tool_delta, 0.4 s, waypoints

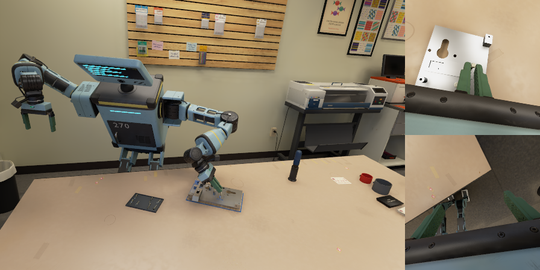R -722 440 1024, 0 100 0, -100 0 7, 110. L 130 660 944, 66 72 -19, -24 -3 -97, 8. Base. Camera 731, 3 38 92, 100 -7 0

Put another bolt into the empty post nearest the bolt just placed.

L498501501500500500498 B500500500
